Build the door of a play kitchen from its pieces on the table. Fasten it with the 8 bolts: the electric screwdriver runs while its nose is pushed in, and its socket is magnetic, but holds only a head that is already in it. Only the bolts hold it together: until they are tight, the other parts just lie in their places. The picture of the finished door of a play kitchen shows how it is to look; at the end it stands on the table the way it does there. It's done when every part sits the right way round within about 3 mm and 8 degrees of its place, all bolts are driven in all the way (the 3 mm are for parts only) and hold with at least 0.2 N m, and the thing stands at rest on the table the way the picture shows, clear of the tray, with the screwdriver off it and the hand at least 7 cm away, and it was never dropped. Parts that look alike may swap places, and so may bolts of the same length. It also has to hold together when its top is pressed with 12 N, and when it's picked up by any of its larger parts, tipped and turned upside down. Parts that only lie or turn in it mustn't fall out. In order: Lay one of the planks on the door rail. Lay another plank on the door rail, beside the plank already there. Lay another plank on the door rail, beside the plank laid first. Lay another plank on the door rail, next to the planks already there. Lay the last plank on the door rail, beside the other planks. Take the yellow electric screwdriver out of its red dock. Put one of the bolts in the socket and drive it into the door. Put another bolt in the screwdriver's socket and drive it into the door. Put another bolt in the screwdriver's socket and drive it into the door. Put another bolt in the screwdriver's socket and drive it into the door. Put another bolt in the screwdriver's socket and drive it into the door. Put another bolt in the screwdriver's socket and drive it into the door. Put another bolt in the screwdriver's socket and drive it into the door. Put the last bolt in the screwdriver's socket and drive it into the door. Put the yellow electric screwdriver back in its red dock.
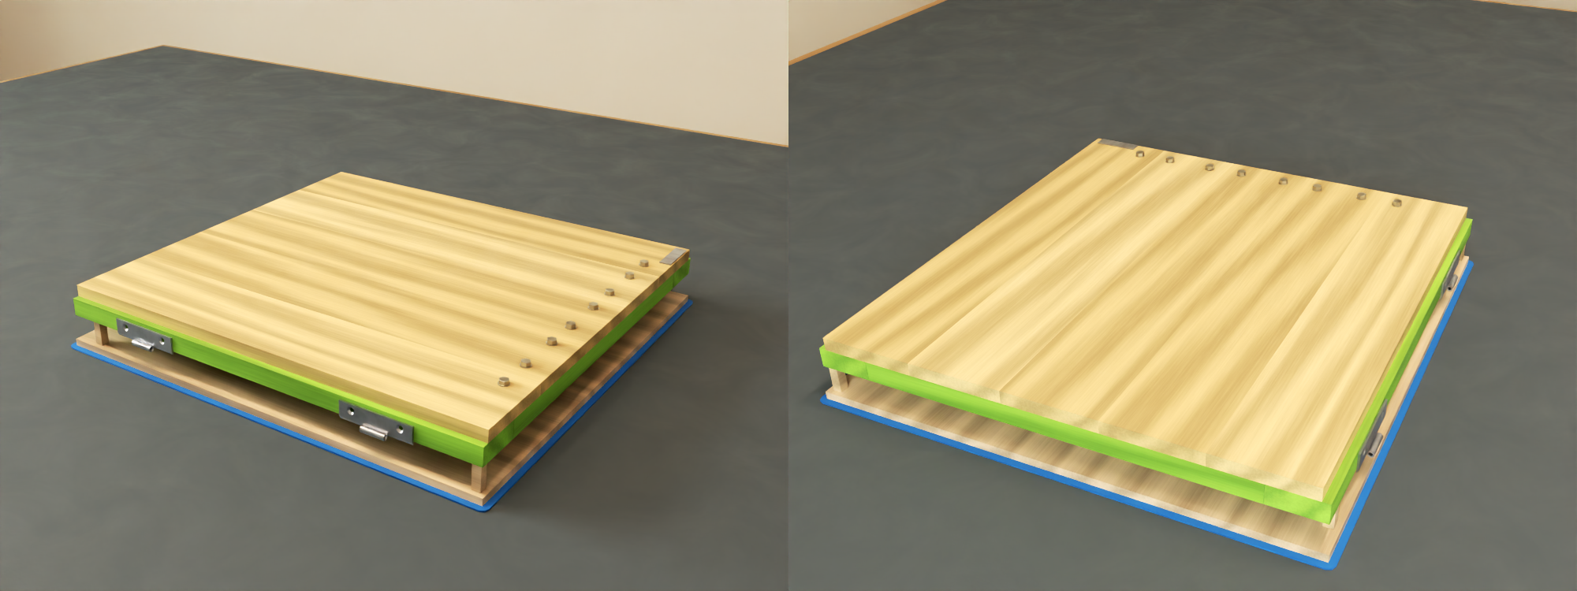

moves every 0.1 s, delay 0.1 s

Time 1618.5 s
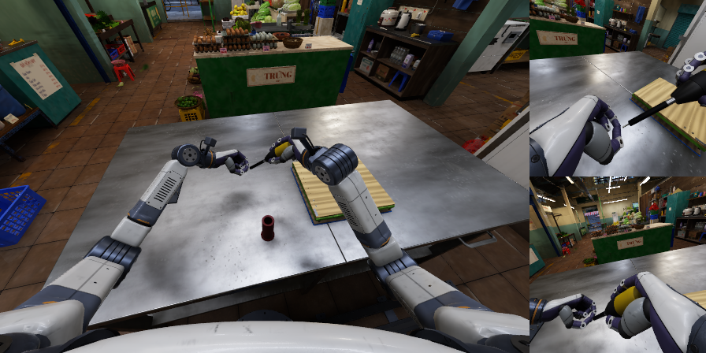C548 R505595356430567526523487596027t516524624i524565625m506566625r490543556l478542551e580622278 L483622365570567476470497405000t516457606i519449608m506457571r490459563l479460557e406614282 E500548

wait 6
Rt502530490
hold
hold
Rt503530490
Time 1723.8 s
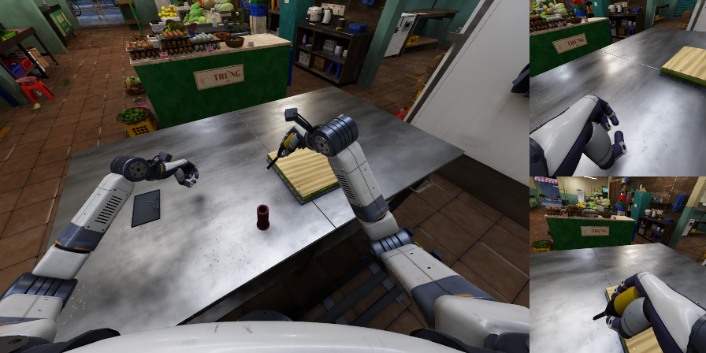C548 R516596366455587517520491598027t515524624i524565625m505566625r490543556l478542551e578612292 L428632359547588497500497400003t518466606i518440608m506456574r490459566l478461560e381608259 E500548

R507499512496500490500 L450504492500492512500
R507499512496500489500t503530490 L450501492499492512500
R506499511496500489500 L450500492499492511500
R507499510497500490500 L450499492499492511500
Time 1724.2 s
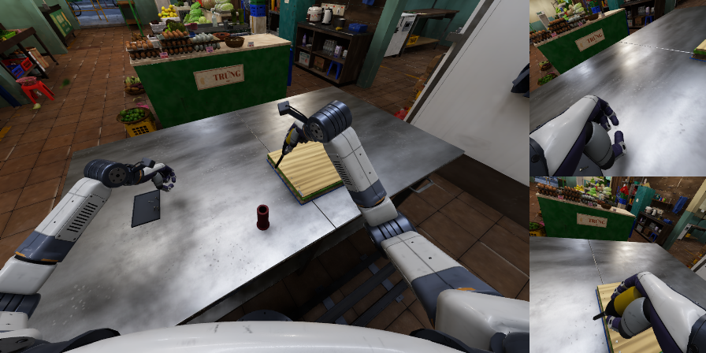C548 R519596370468594512519494598027t515524624i524565625m505566625r490543556l478542551e577606298 L406633356532595501512497401003t518466606i518440608m506456574r490459566l478461560e374601252 E500548

R506499510497500490500 L450500492498492511500
R507498511497500490500m501488495 L450499493498491512500
R507498512496500490500 L449500494498491512500
R507499512497500490500 L448500494498492511500
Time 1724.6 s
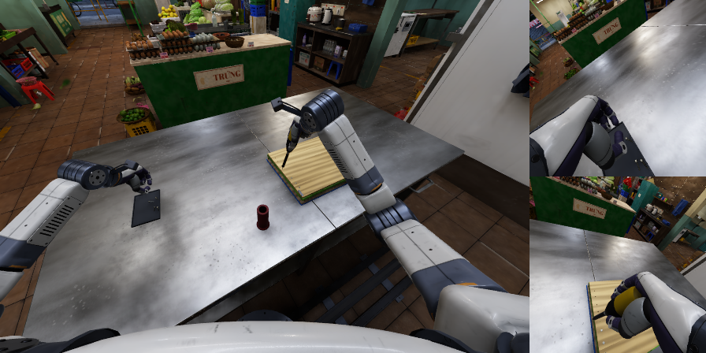C548 R523596375482598507518496598027t516524624i524565625m507567625r490543556l478542551e576600303 L384633353515599502525498403003t518466606i518440608m506456574r490459566l478461560e369594247 E500548

R506502511497500491500 L450503494498492511500
R506506509497500492500m499487495 L455506494499493510500
R505510506498500494500 L467514495499495508500
R503513502 L478522496499496505500
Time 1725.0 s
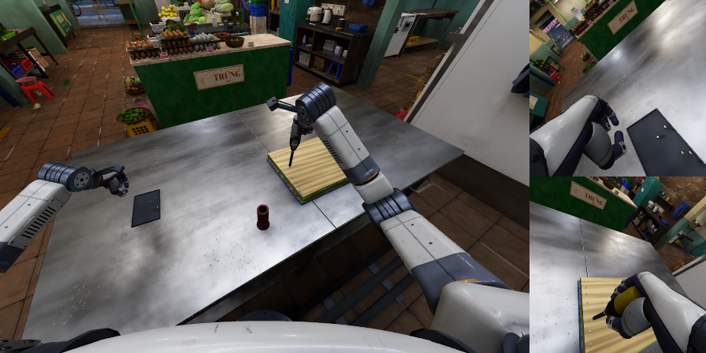C548 R525598378493600503518498598027t516524624i524565625m506567625r490543556l478542551e575596305 L367635351503600500534499406003t518466606i518440608m506456574r490459566l478461560e366590245 E500548

R501513501500500499500 L490525498
R500510500 L497522499
R500504500 L500513500
L501505499
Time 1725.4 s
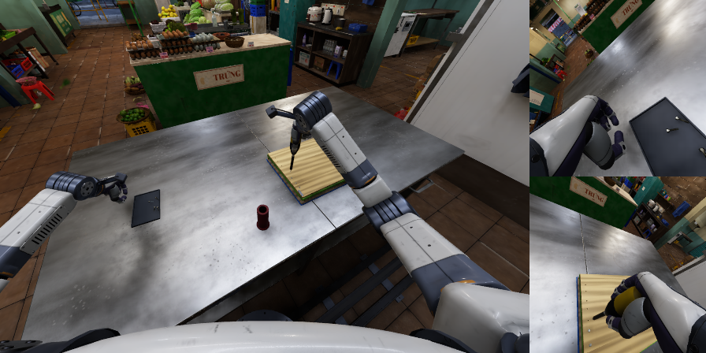C548 R526604379495600503518498598027t516524624i524565625m506567625r490543556l478542551e576598304 L363645350500600499537500407003t518466606i518440608m506456574r490459566l478461560e368594244 E500548

hold
hold
R500499500
hold
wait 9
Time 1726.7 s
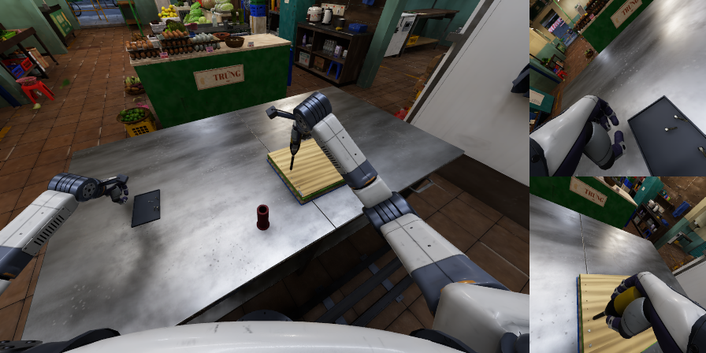C548 R526604379495600503518498598027t516524624i524565625m506567625r490543556l478542551e576598304 L363645350500600500537500407003t518466606i518440608m506456574r490459566l478461560e368594244 E500548

hold
hold
L500500500
hold
hold
hold
hold
hold
hold
hold
hold
Rt502530490
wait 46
R499499499
R496500498
R495500497
R495500497
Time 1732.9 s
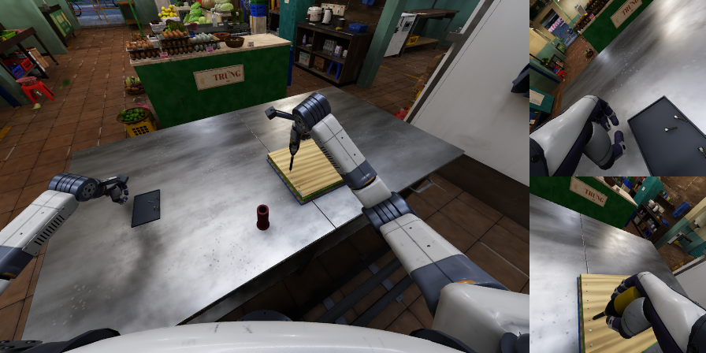C548 R525604379495600503518498598027t515524624i524565625m506567625r490543556l478542551e575599304 L363645350500600500537500407003t518466606i518440608m506456574r490459566l478461560e368594244 E500548

R496501498
R497502499
R499502499
R500502499
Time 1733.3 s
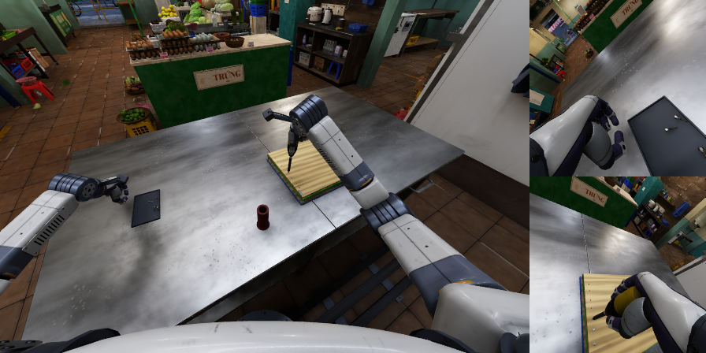C548 R523605378495600503518498598027t515524624i524565625m506567625r490543556l478542551e575599304 L363645350500600500537500407003t518466606i518440608m506456574r490459566l478461560e368594244 E500548

R500502500
R501502500
R500503499
R500499500
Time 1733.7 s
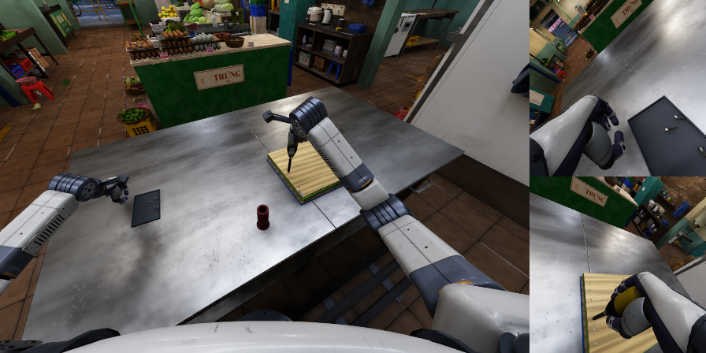C548 R524606378495600503518498598027t515524624i524565625m506567625r490543556l478542551e575600303 L363645350500600500537500407003t518466606i518440608m506456574r490459566l478461560e368594244 E500548

hold
hold
hold
hold
hold
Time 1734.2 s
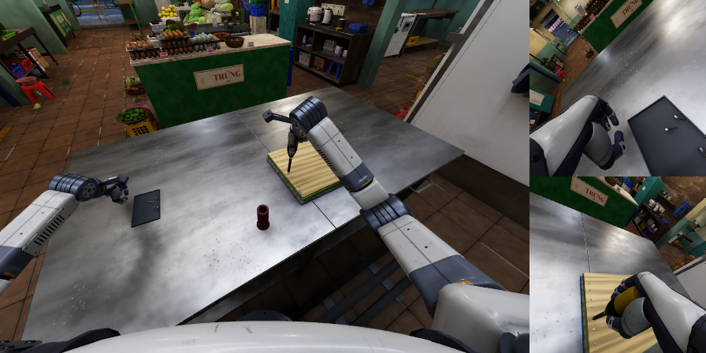C548 R524606378495600503518498598027t515524624i524565625m506567625r490543556l478542551e575600303 L363645350500600500537500407003t518466606i518440608m506456574r490459566l478461560e368594244 E500548

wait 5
R501501499t503530489
R501502499
R500499500
hold
Rt503529490i498487496
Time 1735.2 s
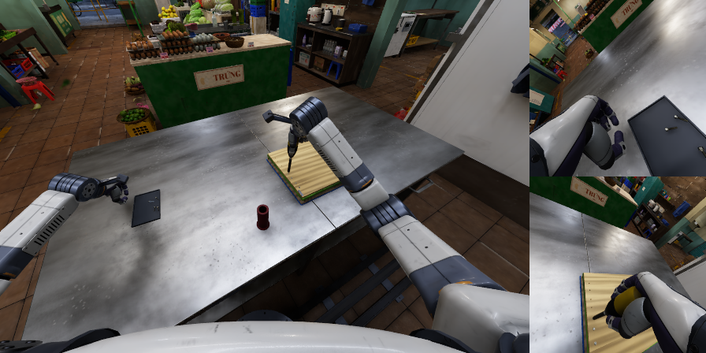C548 R524606378495600503518498598027t516524624i524565625m506567625r490543556l478542551e575600303 L363645350500600500537500407003t518466606i518440608m506456574r490459566l478461560e368594244 E500548

hold
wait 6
R500499499
R500500499
R500502499
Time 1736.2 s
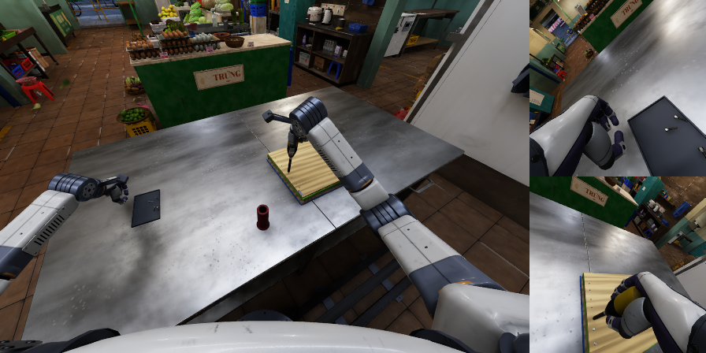C548 R524606378495600503518498598027t516524624i524565625m506567625r490543556l478542551e575600303 L363645350500600500537500407003t518466606i518440608m506456574r490459566l478461560e368594244 E500548

R500503500499500500500
R500499500500500500500
hold
R500496499500500500500
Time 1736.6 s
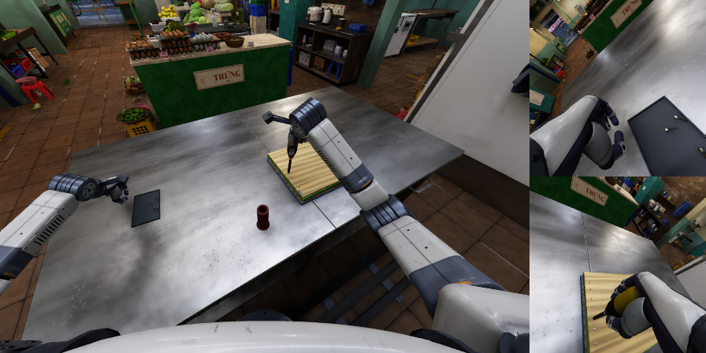C548 R524606378495600503518498598027t516524624i524565625m506567625r490543556l478542551e575600303 L363645350500600500537500407003t518466606i518440608m506456574r490459566l478461560e368594244 E500548

hold
R499498500t502529489
hold
hold
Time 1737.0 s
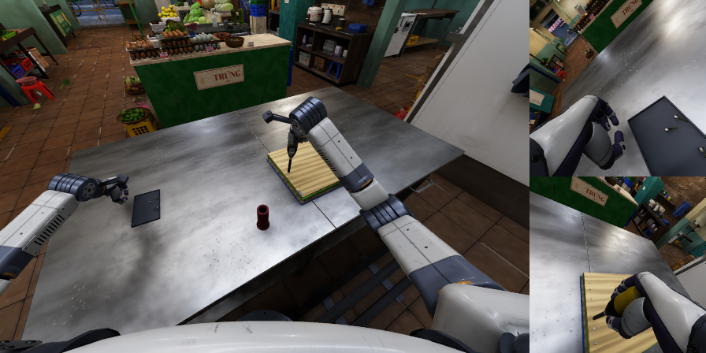C548 R523606378495600503518498598027t516524624i524565625m506567625r490543556l478542551e574600303 L363645350500600500537500407003t518466606i518440608m506456574r490459566l478461560e368594244 E500548

Rt502529490
hold
hold
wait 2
R502499502
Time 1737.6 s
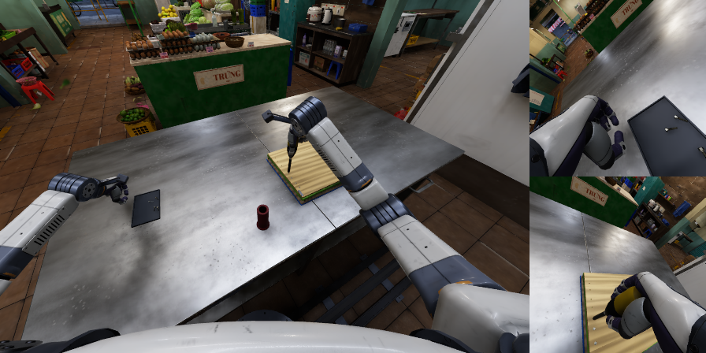C548 R523606378495600503518498598027t516524624i524565625m506567625r490543556l478542551e574600303 L363645350500600500537500407003t518466606i518440608m506456574r490459566l478461560e368594244 E500548

R503500504
R502500500
R500500493
R500500497
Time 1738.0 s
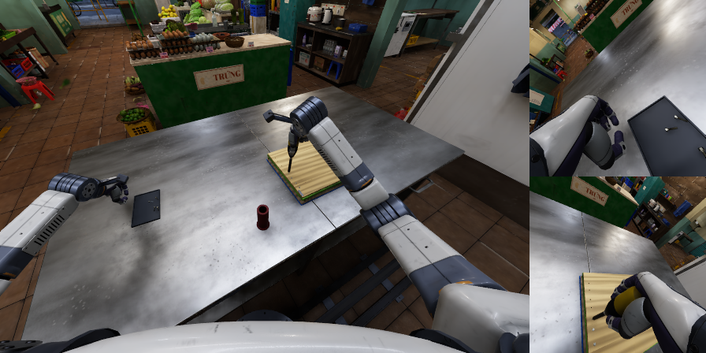C548 R524606377495600502518498598027t516524624i524565625m506567625r490543556l478542551e575600303 L363645350500600500537500407003t518466606i518440608m506456574r490459566l478461560e368594244 E500548

R501500505
R499500502
R498500495
R499499497
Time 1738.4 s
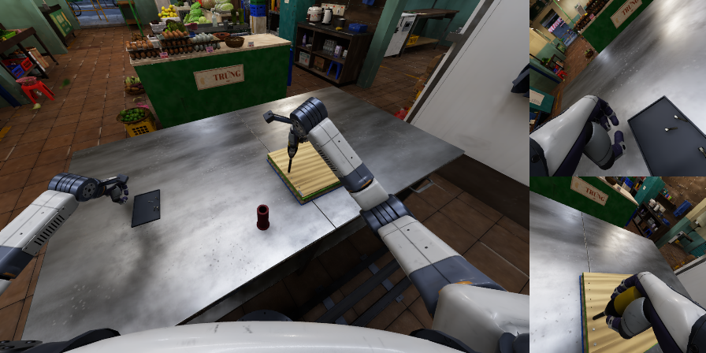C548 R524607378495600502518499598027t516524624i524565625m506567625r490543556l478542551e575600303 L363645350500600500537500407003t518466606i518440608m506456574r490459566l478461560e368594244 E500548

R501500504
R500500502
R498500495
R499499498
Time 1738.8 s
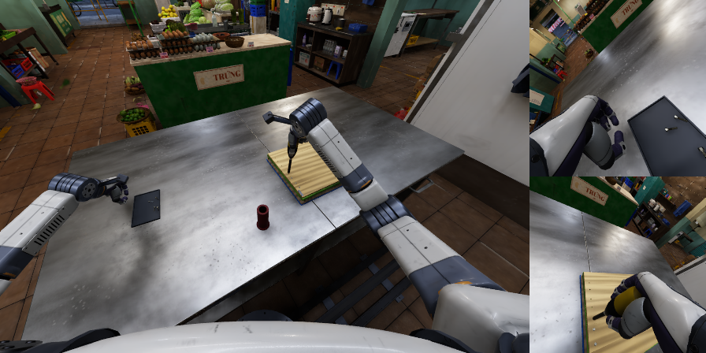C548 R524607377495600503518498598027t516524624i524565625m506567625r490543556l478542551e575601303 L363645350500600500537500407003t518466606i518440608m506456574r490459566l478461560e368594244 E500548

R501500504
R500500502
R498500495
R498500498
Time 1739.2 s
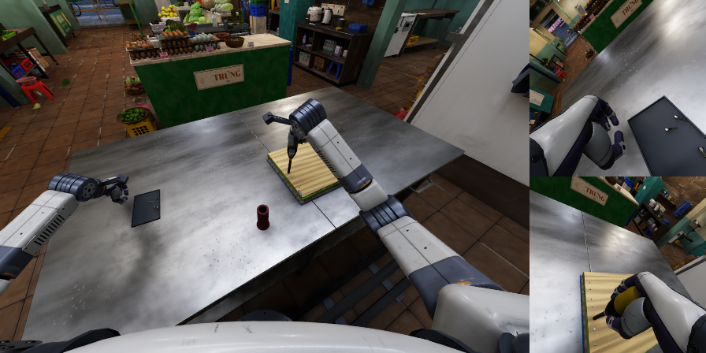C548 R523608378495600503518498598027t516524624i524565625m506567625r490543556l478542551e574601303 L363645350500600500537500407003t518466606i518440608m506456574r490459566l478461560e368594244 E500548

R500500504
R500500502
R498500495
R499500498500500500500
